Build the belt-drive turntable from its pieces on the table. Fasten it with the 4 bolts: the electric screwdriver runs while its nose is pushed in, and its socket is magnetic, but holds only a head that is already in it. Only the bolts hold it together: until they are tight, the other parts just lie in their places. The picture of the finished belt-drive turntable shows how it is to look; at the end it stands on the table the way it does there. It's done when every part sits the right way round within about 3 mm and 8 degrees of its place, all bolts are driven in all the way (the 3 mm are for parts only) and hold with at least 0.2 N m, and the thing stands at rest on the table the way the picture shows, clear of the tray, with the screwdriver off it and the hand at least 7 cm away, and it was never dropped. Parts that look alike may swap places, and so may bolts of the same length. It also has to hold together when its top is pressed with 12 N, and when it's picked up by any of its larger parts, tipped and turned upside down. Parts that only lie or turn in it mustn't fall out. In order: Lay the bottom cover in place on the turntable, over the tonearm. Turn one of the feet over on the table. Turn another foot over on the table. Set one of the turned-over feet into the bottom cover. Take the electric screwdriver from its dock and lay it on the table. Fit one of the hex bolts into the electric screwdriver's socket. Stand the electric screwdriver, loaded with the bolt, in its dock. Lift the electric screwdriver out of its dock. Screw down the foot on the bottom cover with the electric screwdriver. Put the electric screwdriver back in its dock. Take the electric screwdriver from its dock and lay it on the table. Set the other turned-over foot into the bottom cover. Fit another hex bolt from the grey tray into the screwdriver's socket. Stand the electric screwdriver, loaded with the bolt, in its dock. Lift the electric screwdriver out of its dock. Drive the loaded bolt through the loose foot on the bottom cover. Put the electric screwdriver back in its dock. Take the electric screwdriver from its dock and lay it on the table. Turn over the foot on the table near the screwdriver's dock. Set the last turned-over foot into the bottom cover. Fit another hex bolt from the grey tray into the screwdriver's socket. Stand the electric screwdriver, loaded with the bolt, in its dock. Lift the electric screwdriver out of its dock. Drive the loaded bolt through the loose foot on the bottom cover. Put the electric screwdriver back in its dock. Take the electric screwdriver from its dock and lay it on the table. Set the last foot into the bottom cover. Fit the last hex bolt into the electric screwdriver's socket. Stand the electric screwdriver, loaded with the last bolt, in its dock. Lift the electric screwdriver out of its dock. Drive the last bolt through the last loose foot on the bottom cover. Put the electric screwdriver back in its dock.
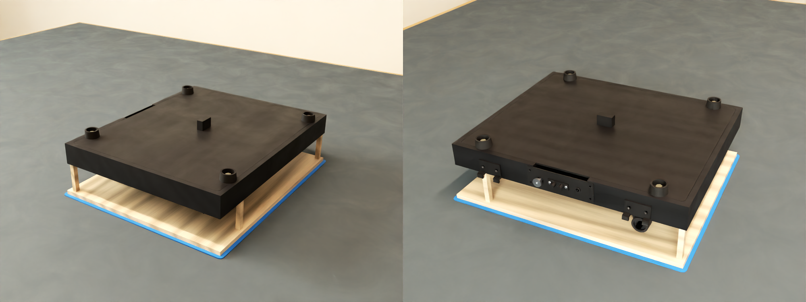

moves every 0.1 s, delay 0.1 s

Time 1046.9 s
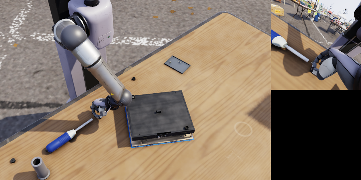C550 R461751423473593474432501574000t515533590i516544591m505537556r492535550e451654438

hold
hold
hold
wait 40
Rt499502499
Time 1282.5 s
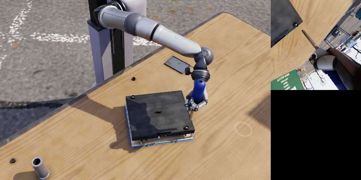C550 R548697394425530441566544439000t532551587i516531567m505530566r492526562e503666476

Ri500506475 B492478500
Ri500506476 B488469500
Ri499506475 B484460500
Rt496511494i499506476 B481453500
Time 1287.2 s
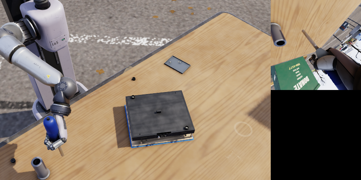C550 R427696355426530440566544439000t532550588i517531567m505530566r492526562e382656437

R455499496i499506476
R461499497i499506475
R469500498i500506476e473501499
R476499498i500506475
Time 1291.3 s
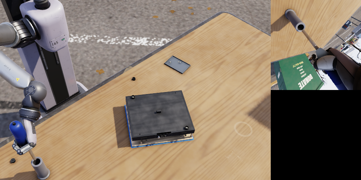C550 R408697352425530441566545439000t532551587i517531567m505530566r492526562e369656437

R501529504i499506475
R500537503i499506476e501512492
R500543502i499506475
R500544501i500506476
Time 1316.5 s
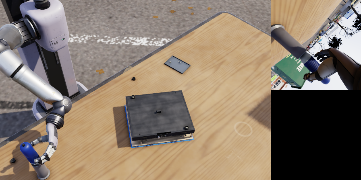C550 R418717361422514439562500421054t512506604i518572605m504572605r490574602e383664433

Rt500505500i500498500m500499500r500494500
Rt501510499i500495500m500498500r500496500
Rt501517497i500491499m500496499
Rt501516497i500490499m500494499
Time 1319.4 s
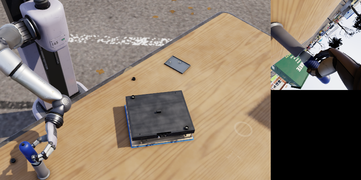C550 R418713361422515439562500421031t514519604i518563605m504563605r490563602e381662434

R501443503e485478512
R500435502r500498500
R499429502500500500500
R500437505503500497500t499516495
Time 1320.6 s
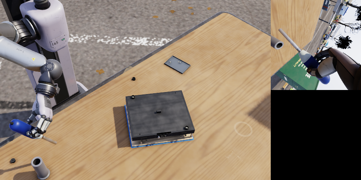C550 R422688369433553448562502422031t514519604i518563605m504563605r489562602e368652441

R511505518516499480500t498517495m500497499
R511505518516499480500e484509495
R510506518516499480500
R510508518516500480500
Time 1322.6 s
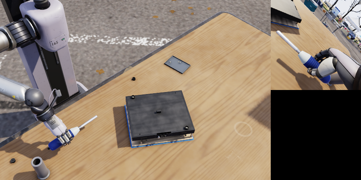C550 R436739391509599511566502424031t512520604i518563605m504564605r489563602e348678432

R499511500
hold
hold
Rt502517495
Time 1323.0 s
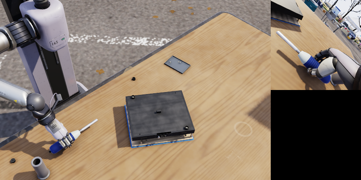C550 R436742391510599511565502424031t512520604i518563605m504564605r489563602e348679431

hold
hold
hold
hold
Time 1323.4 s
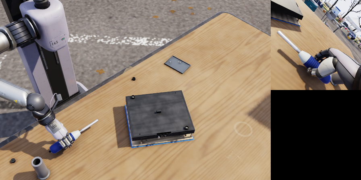C550 R436742391510599511565502424031t513520604i518563605m504564605r489563602e348679431

hold
Rr501497499
hold
Rm500496500
hold
Rr500498500
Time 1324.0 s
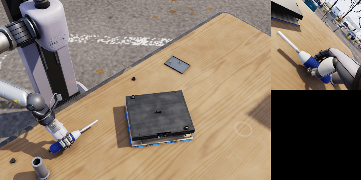C550 R436742391510599511565502424031t513520604i518563605m504564606r490563602e348679431

Rm500496499
hold
hold
hold
hold
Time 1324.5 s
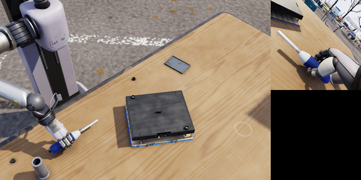C550 R436742391510599511565502424031t513520604i518563605m503564606r490564602e348679431

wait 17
R500501501499499500500
R500506501
R500511501499498500500
R499514501499498501500
R499513500499498501500
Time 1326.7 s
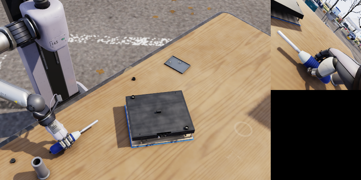C550 R436745391510599510566501425031t513520604i518563605m503564606r490564602e349680431

R498511500499498501500
R499508501
R499504501499499500500
hold
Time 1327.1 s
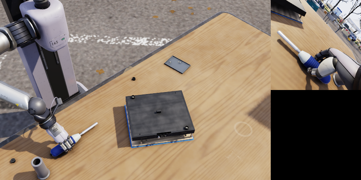C550 R436748391509599510568501427031t513520604i518563605m503564606r490564602e349681430

hold
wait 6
R500502501t500514496i500491498
Rt500506499i500496500m500498500r500499500
Rt500499500i500501500m500501500r500501500
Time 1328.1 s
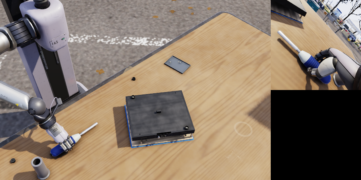C550 R436748391509599509568500427031t513520604i518563605m503564606r490564602e349681431

Rt500498500i500502500m500502500r500502500
Rt500497500i500503500m500503500r500504500
Rt500497500i500504500m500505500r500505500
Rt500492500i500505500m500505500r500505500
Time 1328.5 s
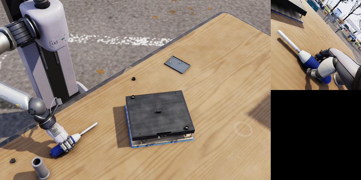C550 R435749391509599509568501427037t513517604i518566605m503566606r490566602e349681430

Ri500503500m500503500r500503500
hold
hold
hold
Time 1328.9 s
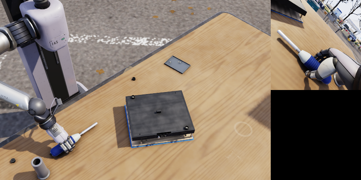C550 R435749391509599509568501427048t513509604i518570605m503570606r490570602e349681430

R500497501
R500494501
R500489501
R500483502
R500475501
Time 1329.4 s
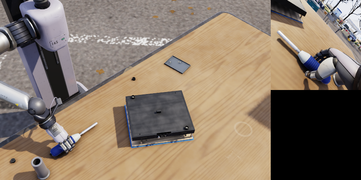C550 R435747391509599509568501427048t513509604i518570605m503570606r490570602e349680431

R500468501
R500462501
R500459501
R499466501
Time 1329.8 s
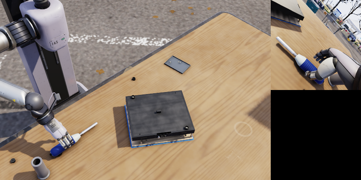C550 R435738391509599509568501427048t513509604i518570605m503570606r490570602e347678432

R500478501
hold
hold
hold
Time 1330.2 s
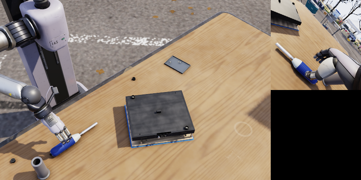C550 R435732391509599509568501427048t513509604i518570605m503570606r490570602e346677433

hold
R500499501
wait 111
R501497501
R501491501
R501483501
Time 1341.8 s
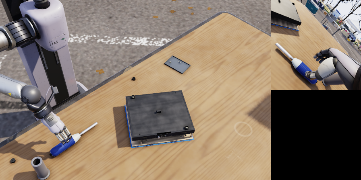C550 R435731391509599509568501427048t513509604i518570605m503570606r490570602e346676433

R501475501
R501472501
R502473502
R502479502
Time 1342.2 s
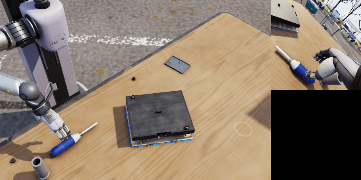C550 R435725391509599509568501427048t513509604i518570605m503570606r490570602e346674434

hold
hold
hold
hold
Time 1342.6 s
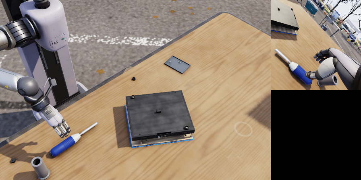C550 R436721391509599509568501427048t513509604i518570605m503570606r490570602e346673434

R500499501
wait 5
Rt500497501i499504501m500495498r500498499
Rt500491501i498510501m500481489r500485495
Rt500485500i496515499m501471474r501470481
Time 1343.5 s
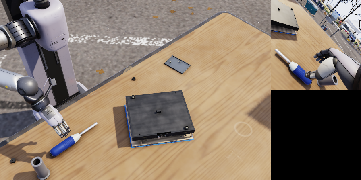C550 R436720391509599509568501427050t513505605i517575606m503562602r490565601e346673434

Rt500484498i496514497m502474464r502467462
Rr501480461
hold
Rm500498494r501501491
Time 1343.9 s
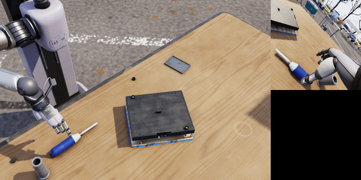C550 R436720391509599509568501427059t513490603i513588604m505536567r491533559e346673434

Rm500500496r500501497
Rm500501497r500500498
Rm500501498
hold
hold
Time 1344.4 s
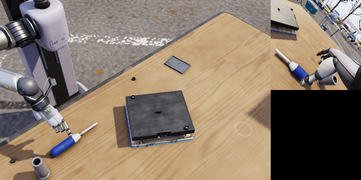C550 R436720391509599509568501427060t513490603i513589604m505537562r491534555e346673434

B496494500
B488482500
B479468500
B472459500
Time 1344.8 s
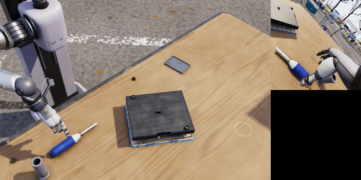C550 R429721390508599509568501427060t513490603i513589604m505537562r491534555e338673433

B470456500
B473460500
B480470500
B490485500
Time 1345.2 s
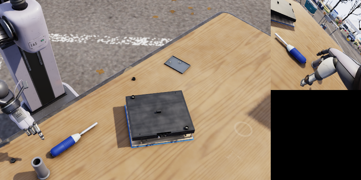C550 R408720388509599509568501427060t513490603i513589604m505537562r491534555e319673431

hold
hold
hold
hold
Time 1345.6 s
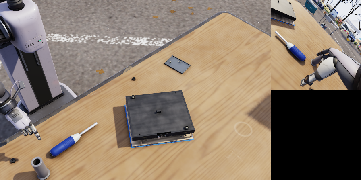C550 R408720388508599509568501427060t513490603i513589604m505537562r491534555e318673430

hold
hold
hold
hold
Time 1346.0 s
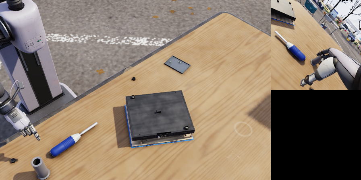C550 R408720387509599509568501427060t513490603i513589604m505537562r491534555e318673430

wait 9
R500499500t500506501i500495501
R496499498t500511498i499486495
R490499494500500501500t500515493i500482488
R481499488500501502500t500514487i500487487
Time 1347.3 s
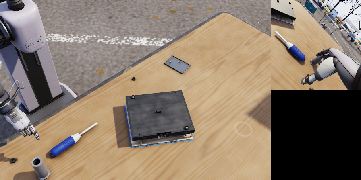C550 R407720387509599509568501427046t513498603i512577602m505537562r491534555e318674431

R473499482t500511489i501491492
R465499475500501503500t500510493i501490498
R459502471500501504500t501510497i501495500
R456510469500501504500t501506499i501495500
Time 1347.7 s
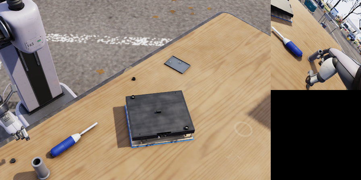C550 R399720381507599509567502426024t513513591i514563591m505537562r491534555e314676432

R456521470500501504500i500498500
R462534475500501503500
R470543481t500501500
R478546487500501502500t499499500i500497500
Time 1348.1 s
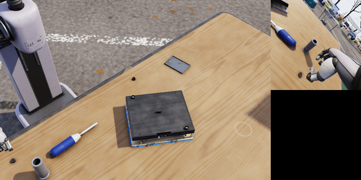C550 R386727372503600510567505426018t514518590i514560591m505537562r491534555e310681432

R485542491t500505499i501492498m500500498r500500498
R490534495t500501500i500501500m500499500r500500501
R494525497m500500501r500500501
Ri499504501m500500501
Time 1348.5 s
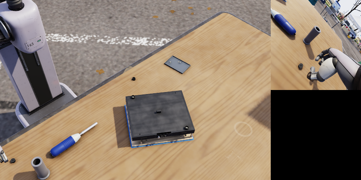C550 R381739369502600510566506425014t514520590i514557591m505536562r491534555e310684432

hold
R500502500
hold
hold
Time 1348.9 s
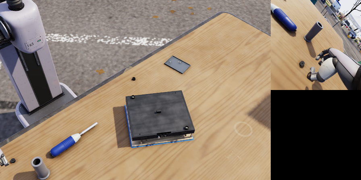C550 R381742369502600510566506425016t514519590i514560592m505536562r491534556e310684432

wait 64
Rt500498500i500502500
R501499502498500502500
R501499502496500504500
R501500503494500507500e500500500
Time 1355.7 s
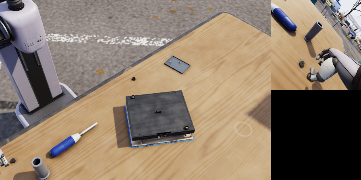C550 R381742369500600508566506425018t514518590i514561592m505536562r491534556e310684432

R502500503491500510500
R503502505489500513500
R504502505486500516500
R505503506485500518500
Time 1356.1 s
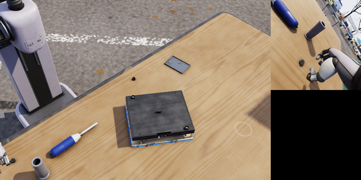C550 R381743369489599498565506424019t514518590i514561592m505536562r491534556e311683431

R505503506484500519500
R505504506484500520500
R505504506483500520500
R505504505483500520500
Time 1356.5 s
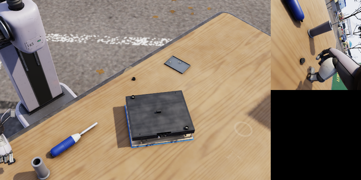C550 R382744370469593482564506423019t514518590i514561592m505536562r491534556e316679430

R505504505483500519500
R505504505483500519500e527491492
R505504505484500519500
R504504505485500517500
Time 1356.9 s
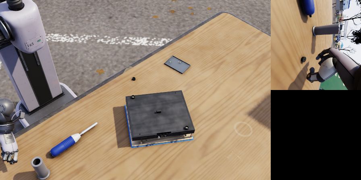C550 R383745371451581466563505422019t514518590i514561592m505536562r491534556e324675427

R504504505487499515500
R503503504490499512500
R502502503492500509500
hold
